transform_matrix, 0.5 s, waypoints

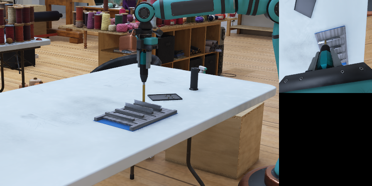R 651 349 200, -1 -1 -100, -100 6 1, 33. Base. Camera -409 1958 572, 54 -80 -25, -83 -56 2
matrix: -0.061 -0.998 -0.015 0.651 -0.998 0.061 -0.007 0.349 0.008 0.014 -1.000 0.200; gripper: 0.033
base: 0.000 0.000 0.000

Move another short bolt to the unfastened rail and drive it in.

matrix: -0.053 -0.999 -0.010 0.651 -0.999 0.053 -0.009 0.348 0.010 0.009 -1.000 0.199; gripper: 0.000
